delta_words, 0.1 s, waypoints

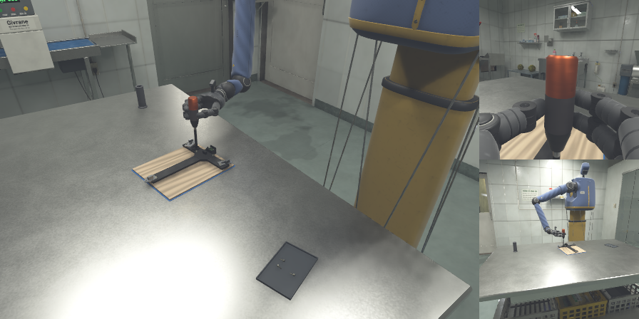R -167 499 1095, -42 0 -91, -91 1 42, 27, tips 0 -26 176, 15 24 178, -15 24 178. Base. Camera 669, 0 54 84, 100 0 0

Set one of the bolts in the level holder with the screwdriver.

R up 9 near 1 tipaway 0 close 15t500521492i500483494m500485495 B500500500
